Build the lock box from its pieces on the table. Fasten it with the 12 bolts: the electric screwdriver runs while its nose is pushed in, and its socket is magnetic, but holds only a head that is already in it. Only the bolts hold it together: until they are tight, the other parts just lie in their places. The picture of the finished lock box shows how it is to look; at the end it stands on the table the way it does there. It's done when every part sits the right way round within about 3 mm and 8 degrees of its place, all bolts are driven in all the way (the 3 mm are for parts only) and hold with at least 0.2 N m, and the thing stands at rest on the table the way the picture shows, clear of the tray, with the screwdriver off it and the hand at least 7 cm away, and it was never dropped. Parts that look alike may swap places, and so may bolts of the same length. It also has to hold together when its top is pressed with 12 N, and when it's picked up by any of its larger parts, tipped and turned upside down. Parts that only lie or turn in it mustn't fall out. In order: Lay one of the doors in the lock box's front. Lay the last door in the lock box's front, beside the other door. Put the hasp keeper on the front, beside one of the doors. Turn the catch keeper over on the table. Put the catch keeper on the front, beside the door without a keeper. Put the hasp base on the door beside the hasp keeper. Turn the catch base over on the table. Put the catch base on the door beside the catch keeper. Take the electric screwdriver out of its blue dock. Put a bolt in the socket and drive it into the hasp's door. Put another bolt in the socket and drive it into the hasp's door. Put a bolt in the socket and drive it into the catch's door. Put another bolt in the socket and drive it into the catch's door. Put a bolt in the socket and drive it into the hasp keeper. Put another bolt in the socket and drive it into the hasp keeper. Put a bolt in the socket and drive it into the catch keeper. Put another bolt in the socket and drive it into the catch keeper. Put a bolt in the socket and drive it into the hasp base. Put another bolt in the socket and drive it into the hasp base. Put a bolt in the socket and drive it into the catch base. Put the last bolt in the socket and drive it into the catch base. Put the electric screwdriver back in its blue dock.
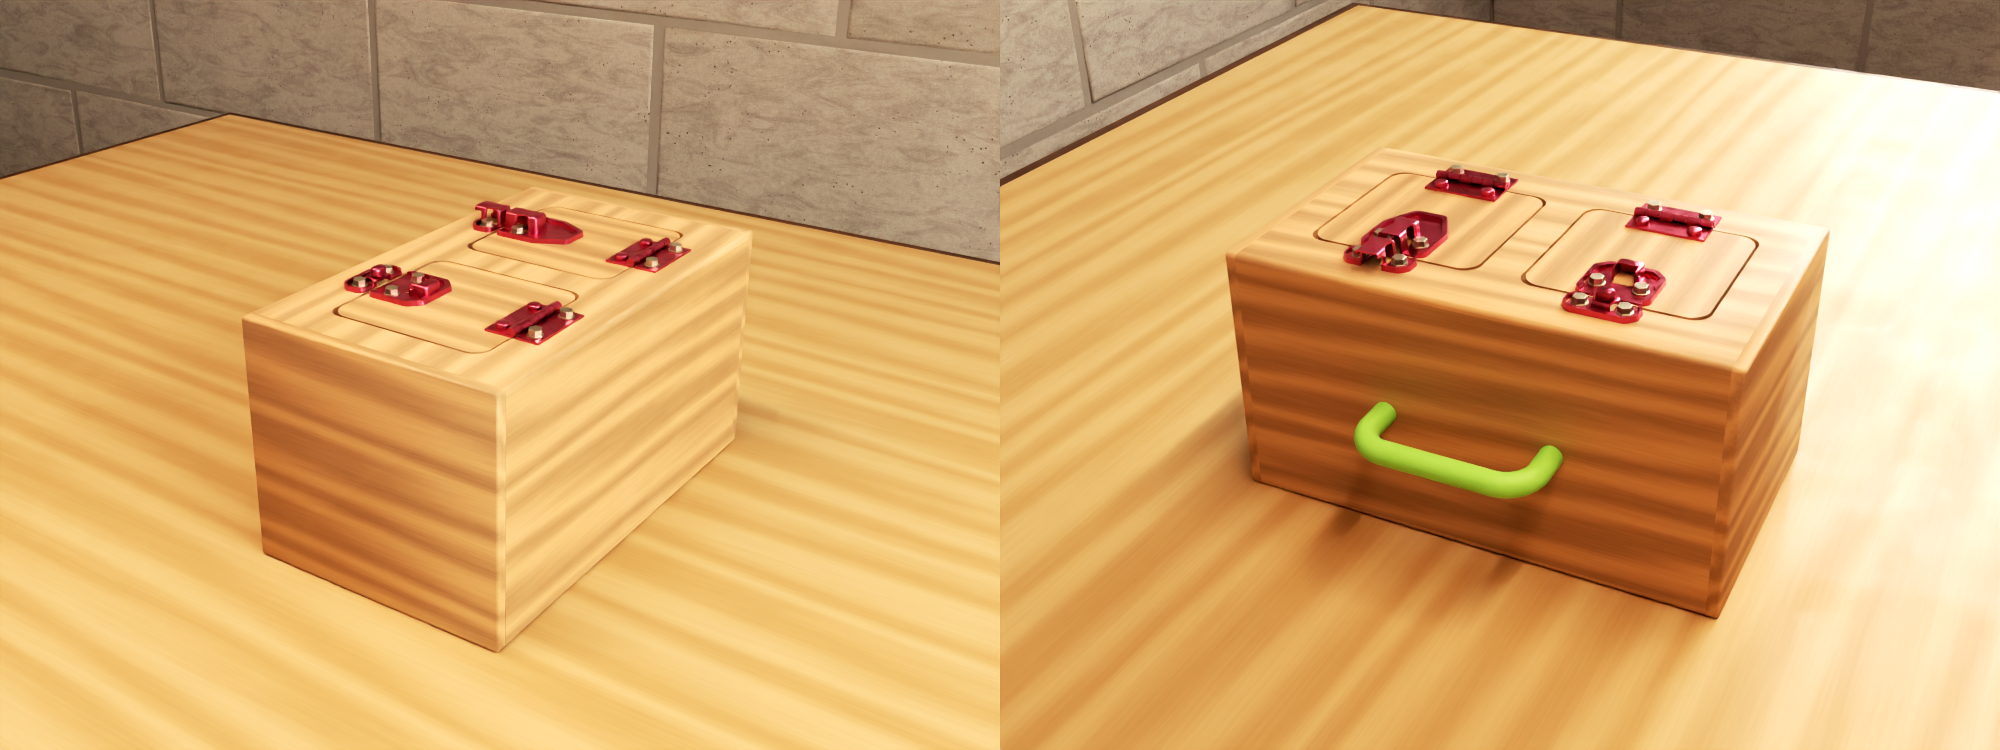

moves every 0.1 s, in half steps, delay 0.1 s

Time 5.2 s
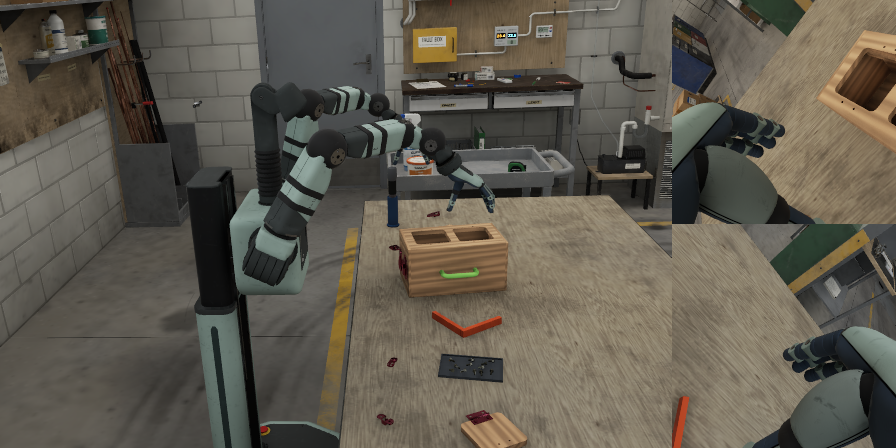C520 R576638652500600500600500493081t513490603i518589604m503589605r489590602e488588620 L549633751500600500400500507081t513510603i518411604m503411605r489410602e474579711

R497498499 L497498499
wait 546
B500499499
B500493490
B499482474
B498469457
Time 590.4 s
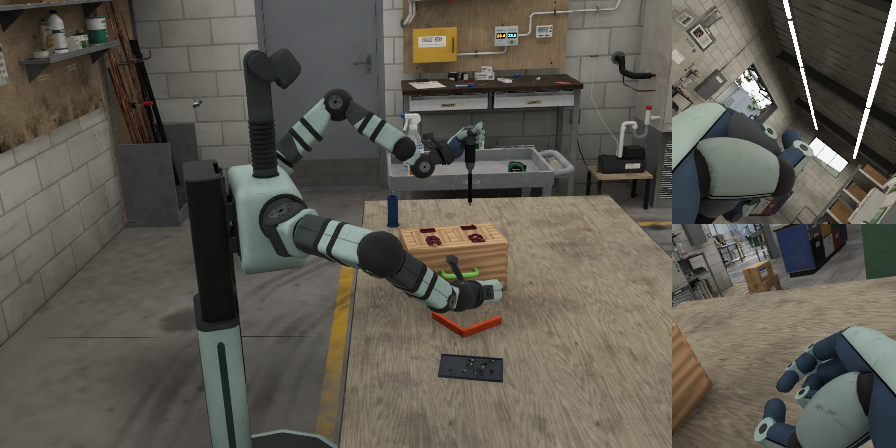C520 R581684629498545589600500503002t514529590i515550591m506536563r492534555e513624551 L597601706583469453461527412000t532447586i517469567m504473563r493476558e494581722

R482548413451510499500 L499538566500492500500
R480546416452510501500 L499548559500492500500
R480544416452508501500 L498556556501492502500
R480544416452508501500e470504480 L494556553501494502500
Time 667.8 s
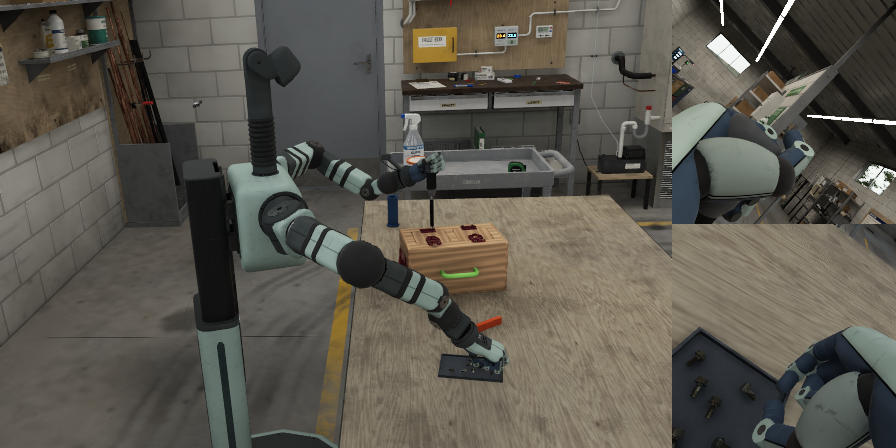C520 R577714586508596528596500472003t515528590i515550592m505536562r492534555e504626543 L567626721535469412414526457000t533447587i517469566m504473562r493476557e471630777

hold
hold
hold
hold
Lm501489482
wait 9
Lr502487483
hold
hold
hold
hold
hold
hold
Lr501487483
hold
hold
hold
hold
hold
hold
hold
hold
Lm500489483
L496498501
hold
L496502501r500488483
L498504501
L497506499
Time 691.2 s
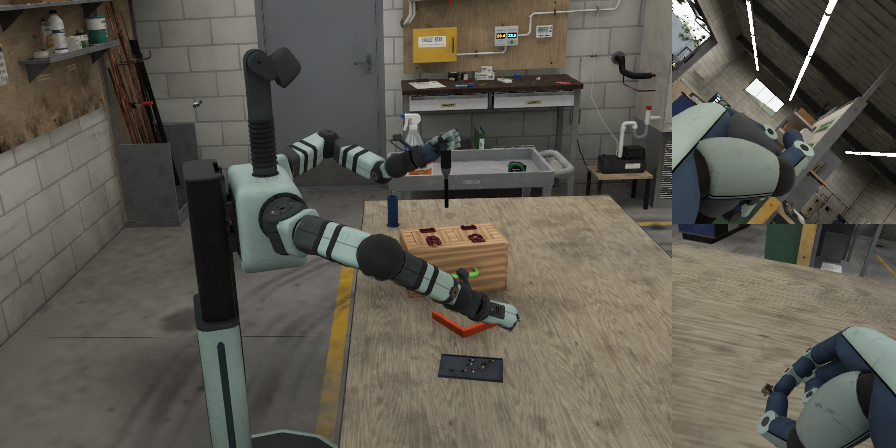C520 R594696617523570568596495472000t515534589i516545591m506538553r492536547e515625552 L579603699561469427432527432000t533447586i517469566m505473562r493476557e488620765

R528446577542488492500 L537462433500470500500e571486423
R515448582542486492500e526522527 L538462430500468500500
R501444586544488492500 L535454429500468500500e563472405
R485452587542488494500 L535462429501470502500i501494477r500487485
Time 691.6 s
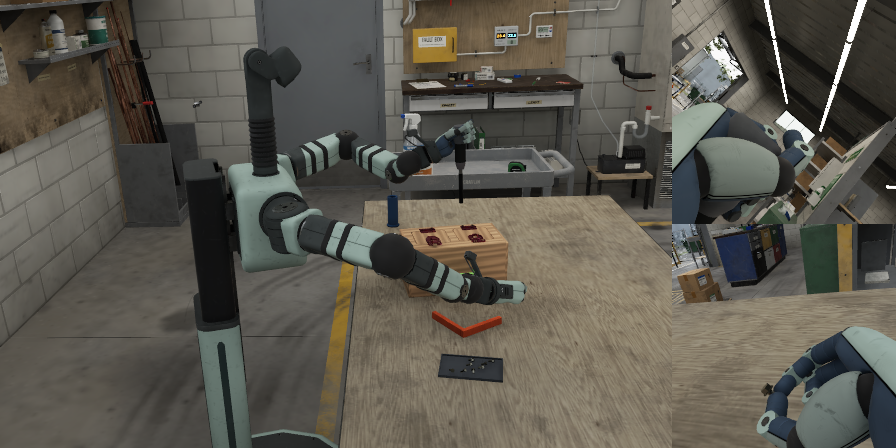C520 R599686633519548585598497479000t515534589i516545591m506538553r492536547e519628556 L587596687574469440446527420000t533447586i516469566m504473562r493476557e499617753

R475446590542488494500 L535454434500472500500i501494476
R469452590543488496500e524536534 L531466441500474500500i501494477
R472450592543488496500 L526470453500476500500i500494476e528500415
R472448592543490496500 L518478466500484500500i500494477
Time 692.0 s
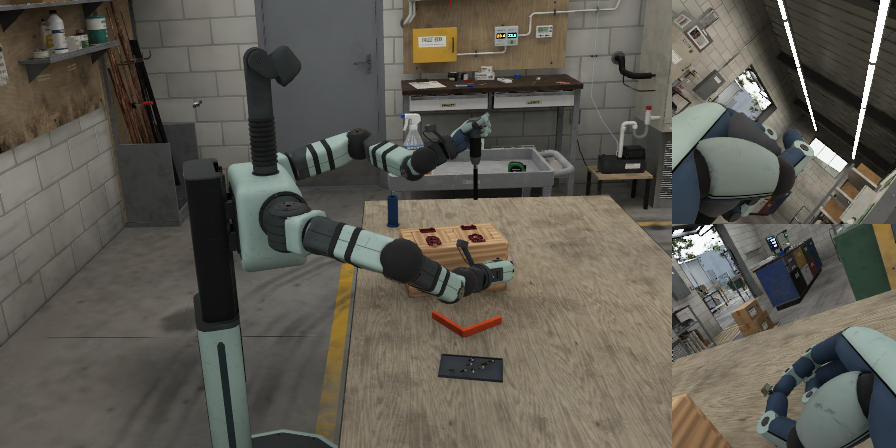C520 R593673655511514598599499489000t515534589i516545591m506538553r492536547e525635564 L596587672585469458465527410000t533447586i517469566m504473562r492475557e510612727

R471448590541490497500 L510486480501490502500i500494476
R475452582537490498500 Li500494477
R477464569530492501500 Li500494476
R482474548522494501500 Li500494477
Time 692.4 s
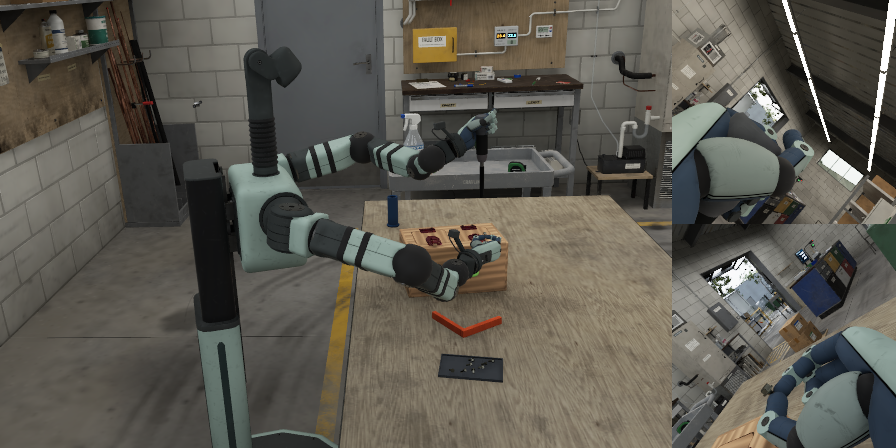C520 R589663670505490599600500495000t515533589i516545591m506538553r492536547e530640572 L598586670587469462469527409000t533447586i517469566m504473562r492475557e511613722

R488482527515496499500 L496498499500500500500i500494476
R494490513 Li500494477
Li500494476
Li501494477r501488484
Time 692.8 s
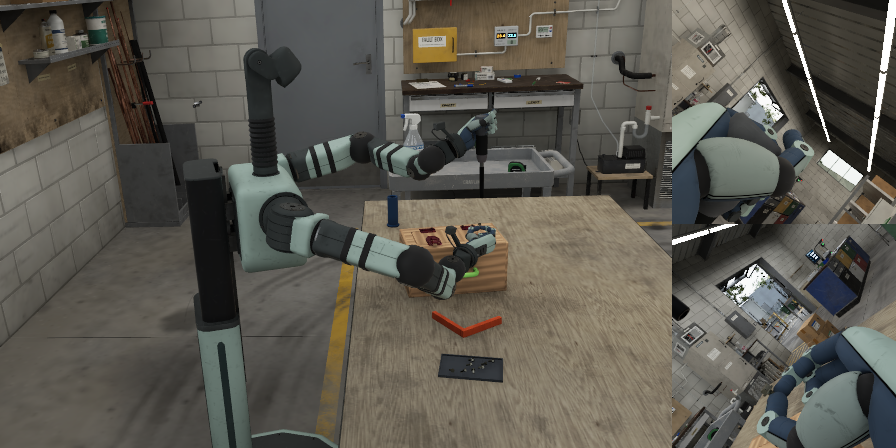C520 R587660676503481598600500497000t515533589i516545591m506538553r492536547e532643577 L598586669587469462469527409000t533447586i516469566m504473562r492475557e511613722

Li501494476
Li501494477
L496496501i500494476
Li500494477
Li500494476
Li500494477
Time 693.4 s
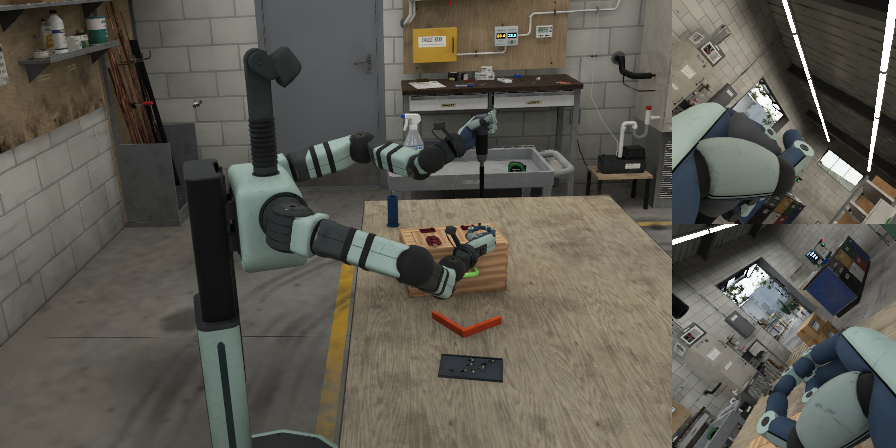C520 R587660676503481598600500497000t515533589i516545591m506538553r492536547e532643577 L598586669587469462469527409000t533447586i517469566m504473562r492476557e511613722

Li500494476
Li500494477
Li500494476
Li500494477
Li500494476
Li500494477
Li500494476
Li501494477
Li501494476
Li500494477
Li500494476
Li500494477
Li500494476
Li500494477
Li500494476m501489483
Li500494477
Li500494476
Li500494477
Li500494476
Li501494477
Li501494476
Li501494477r502487485
L497500503i500494476
R498498501502504499500 L495506504500496500500i500494477
R498500501501506497500 L496516506500490500500i500494476
R496500501503510497500 L495528504500484500500i500494477
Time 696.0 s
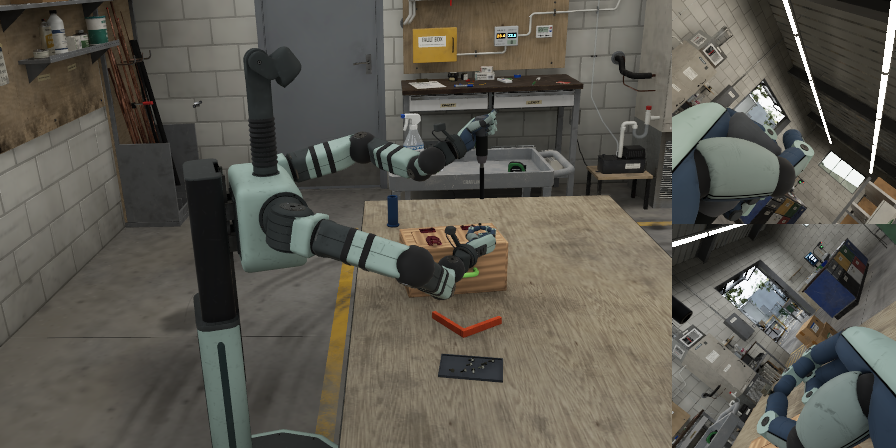C520 R588660676505480598600500495000t515533589i516545591m506538553r492536547e532643577 L598587670588469463471527408000t533447586i517469566m505473562r493475557e511613722

R496498501505516496500 L495540504498478501500i500494476m500489482
R496498501507520496500 L494548506498476501500i500494477r501488484
R496498501508520493500 L494548508500476500500i500494476
R497496503508518493500 L496540508500482500500i500494477
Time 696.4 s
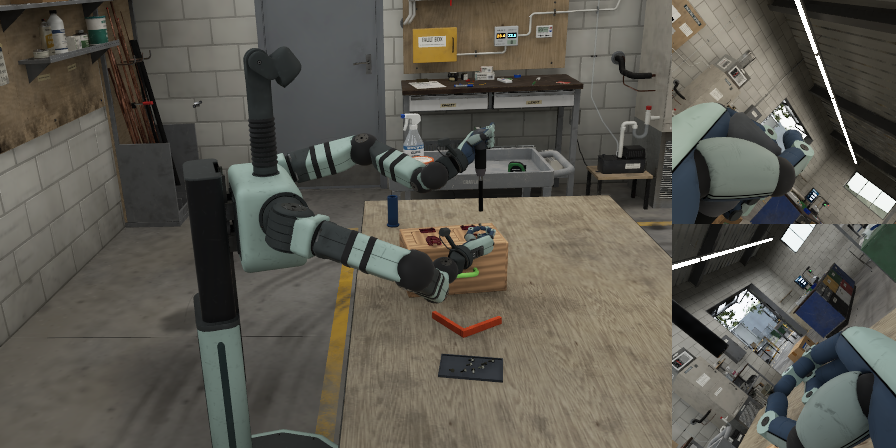C520 R588660675515477596599497484000t515533589i516545591m506538553r492536547e532646580 L598597671592468477485526405000t533447586i517469566m505473562r493475557e512612715

R497498503504516494500 L496528506501488502500i500494476
R497498503503512497500 L495516504i500494477
R496498501503508497500 L494506502i500494476r500488484
L494500502498500501500i500494477
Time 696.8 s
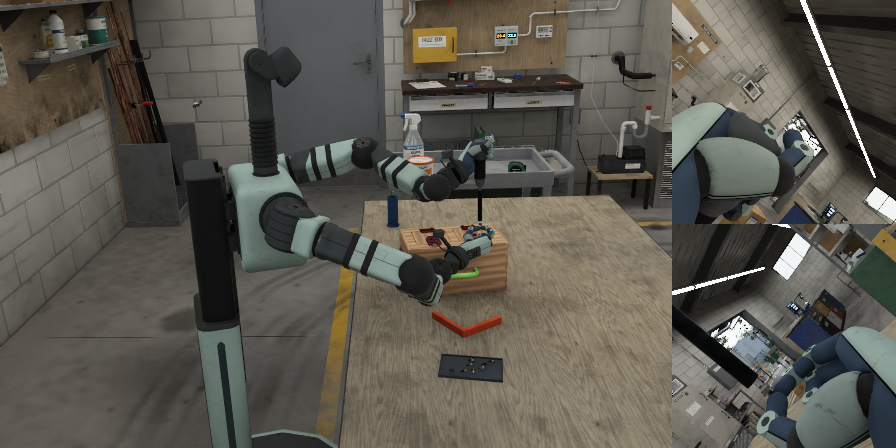C520 R588660676525472593596494473000t515533589i516545591m506538553r492536547e532651584 L598602672594469484493526404000t533447586i517469566m505473562r493475557e512614711

R496498501500502500500 Li500494476
L497498503i500494477
Li500494476
Li500494477
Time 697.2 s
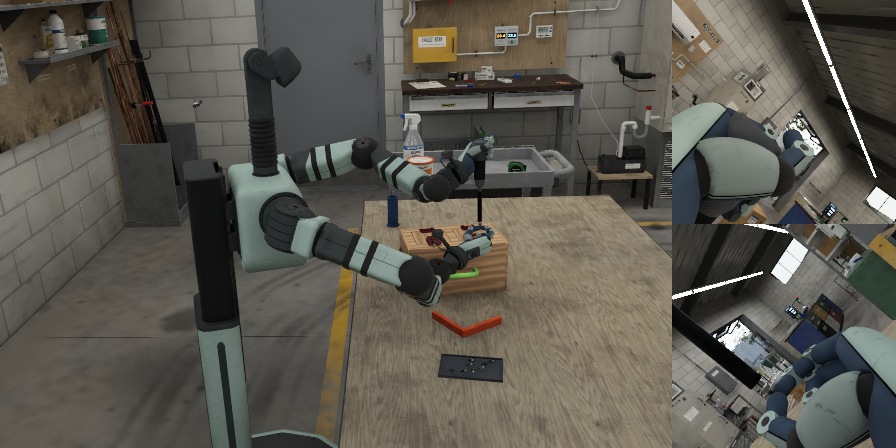C520 R588660676525472593596495472000t515533589i516545591m506538553r492536547e532652585 L598603672594469484493526404000t533447586i516469566m505473562r493475557e512614711

Li501494476
Li501494477
Li501494476
Li500494477
Li500494476
Li500494477
Li500494476
Li500494477
Li500494476
R496498501504500494500 Li500494477
R499496503512498485500 Li500494476
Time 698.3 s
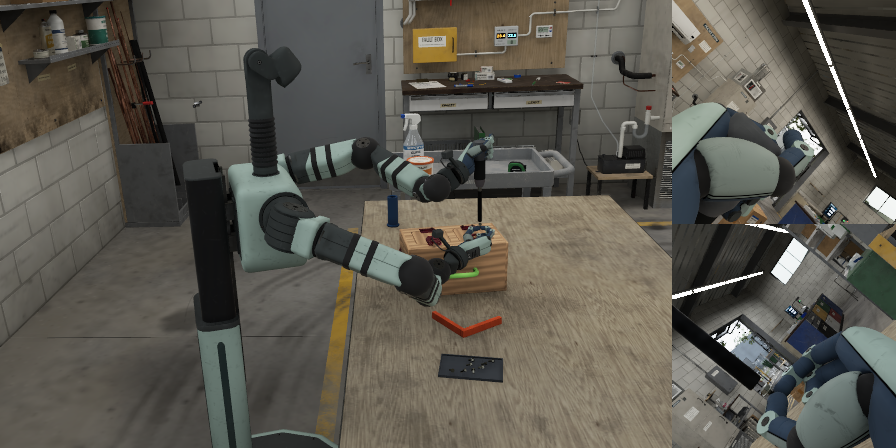C520 R588660676525472593596495472000t515533589i516545591m506538553r492536547e532652585 L598603672594469484493526404000t533447586i517469566m505473562r493475557e512614711

R499494503516498480500 L496498501i500494477
R497494503518498479500 Li500494476
R496494501514498485500 Li500494477
R496494501 Li500494476
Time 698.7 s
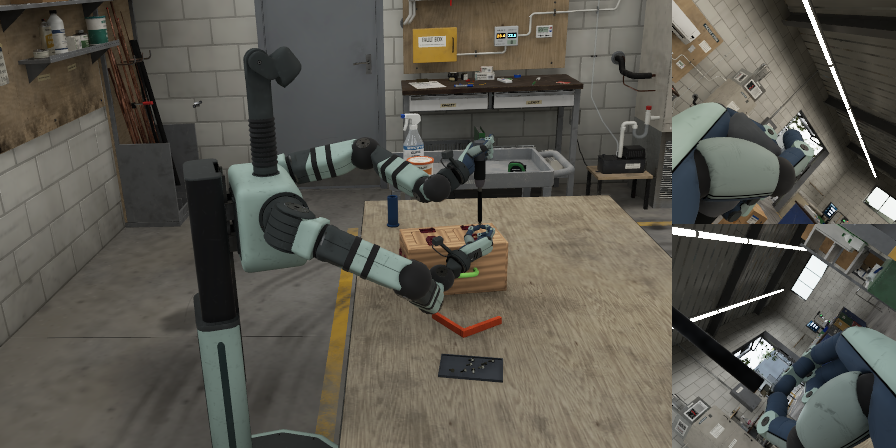C520 R588659676520460589595486472000t515534589i516545591m506538553r492536547e531658591 L598603672594469484493526404000t533447586i516469566m505473562r493475557e512614711

R496494501501500497500 Li501494477
R496494501 Li501494476
Li501494477
R499496503 Li500494476
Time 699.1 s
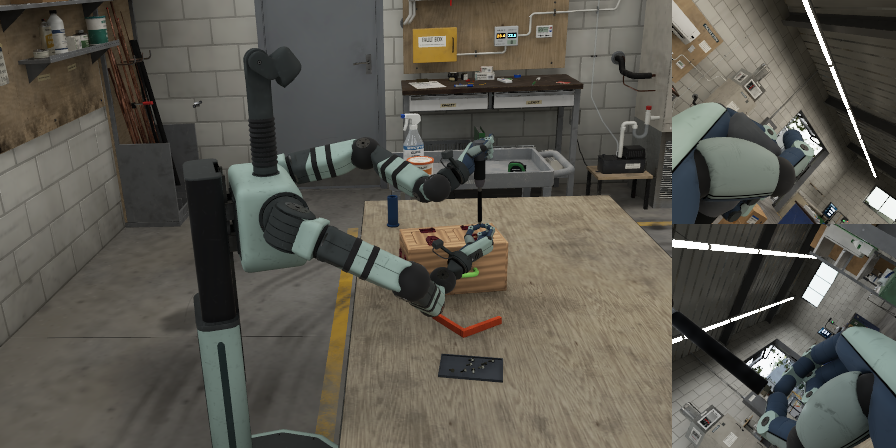C520 R588658676518457588595483472000t515534589i516545591m506538553r492536547e531659592 L598603672594469484493526404000t533447586i517470566m505473562r493475557e512614711

Li500494477
R499496503 Li500494476r501488483
R499496504498500501500 Li500494477
R499496504499500503500t501507497 Li500494476
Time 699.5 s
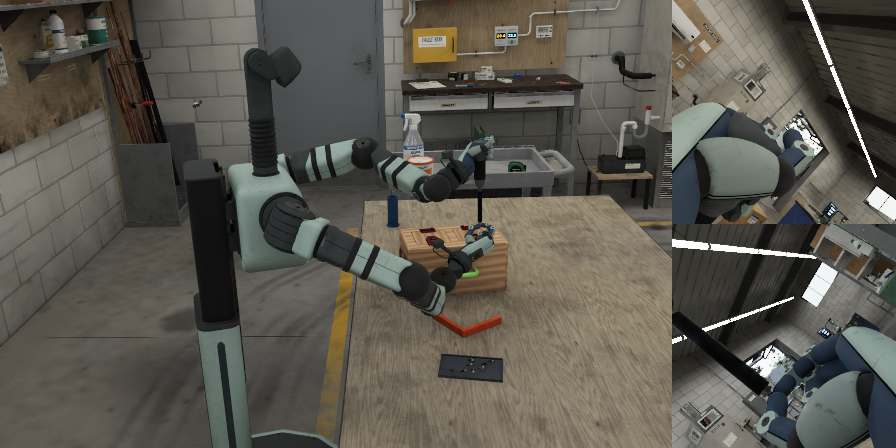C520 R589658676518457588595483472000t515534589i516545591m506538553r492536547e532658592 L598603672594469484493526404000t533447586i517470566m505473562r493476557e512614711

R499498503496500506500 Li500494477
R497496503492500509500 Li500494476
R496496501491500511500 Li500494477
R494498500489500512500 Li500494476
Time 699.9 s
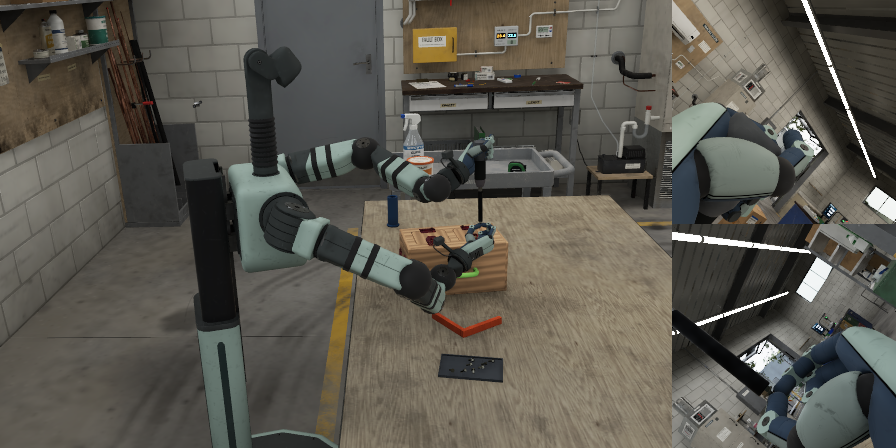C520 R589658676520461590595487473000t515534590i516545591m506538553r492536547e532655589 L598603672594468484493526404000t533447586i516470566m505473562r493476557e512614711

R493498498487500513500 Li500494477
R493498498486500515500
R493498498489500512500
Li501494476
